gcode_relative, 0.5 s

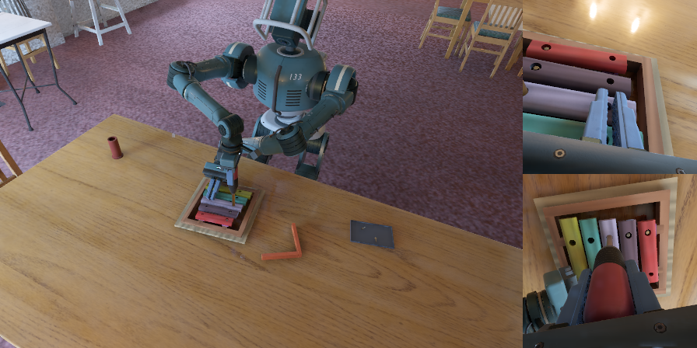R 482 -4 939, 0 -2 -100, 97 26 -1, 35. L 491 -93 813, 87 12 -47, 14 -99 0, 7. Base. Camera 1203 427 1718, -67 -30 -67, -43 90 3

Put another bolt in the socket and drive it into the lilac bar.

T1 G91 G1 X0.2 Y0.0 Z-0.7 A0.0 B0.0 C0.0 S0.0
T2 G91 G1 X0.0 Y0.0 Z0.0 A0.0 B0.0 C0.0 S8.8
